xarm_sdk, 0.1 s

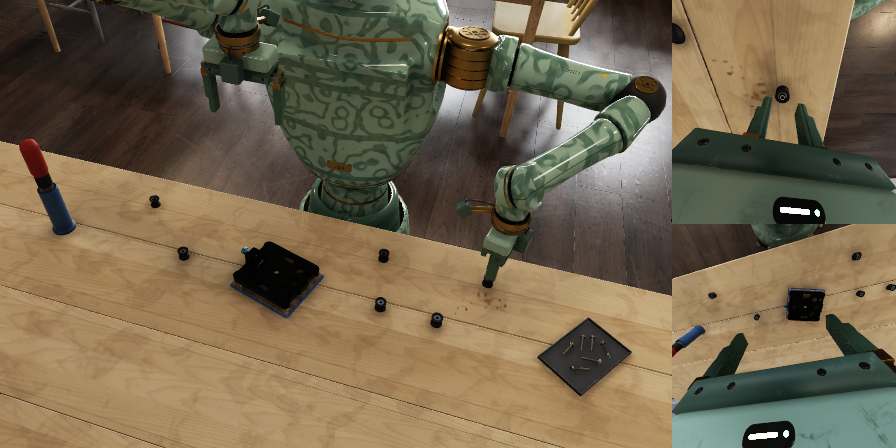R 400 -98 344, -1 0 -100, 0 100 0, 110. L 352 382 52, -1 1 -100, -97 26 1, 33. Base. Camera 1168 294 917, -68 -20 -71, -30 95 2
right.set_servo_cartesian([400.0, -98.5, 344.0, 180.0, -0.3, 179.9])
right.set_gripper_position(850)
left.set_servo_cartesian([351.7, 381.5, 52.0, 179.6, 0.4, -104.8])
left.set_gripper_position(258)
base.move(0.0, 0.0, 0.0)

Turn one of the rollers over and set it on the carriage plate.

right.set_servo_cartesian([400.2, -98.6, 343.8, 180.0, -0.4, 179.9])
left.set_servo_cartesian([353.6, 376.8, 36.6, 179.6, 0.4, -104.8])
left.set_gripper_position(259)
base.move(0.0, 0.2, 0.0)
